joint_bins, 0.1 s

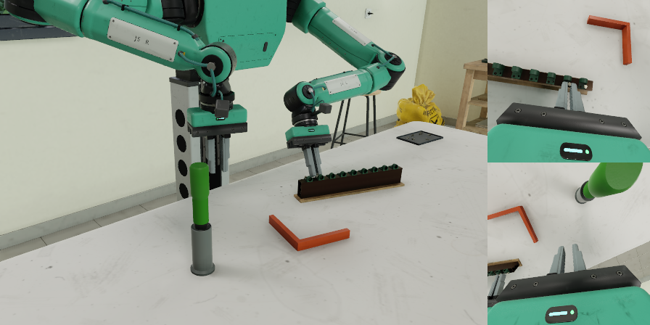R joints 102 69 -119 112 87 -72 -117, 505 -399 171, 0 0 -100, -36 -93 0, 15. L joints 59 17 -97 110 22 -77 80, 490 -69 64, 52 -23 -82, -36 -93 3, 6. Torso joints 676. Base. Camera 1161 -896 500, -70 61 -36, 65 76 0

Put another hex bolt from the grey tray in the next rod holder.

128 128 128 128 128 128 128 36 128 128 128 128 128 128 128 0 128 128 128 128
